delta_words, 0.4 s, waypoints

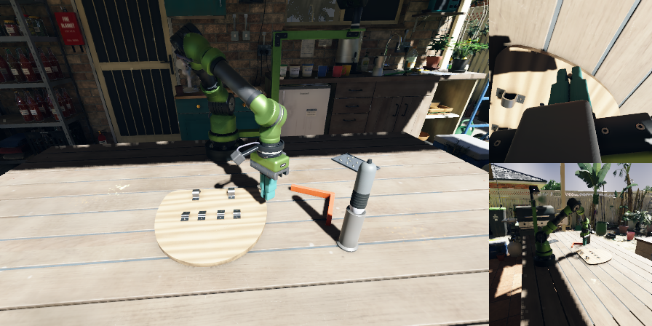R 58 361 504, 0 100 0, 61 0 -79, 6. Camera 422, -1 47 88, 100 2 0

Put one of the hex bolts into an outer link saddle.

R left 36 down 21 near 24 ccw 8 close 3
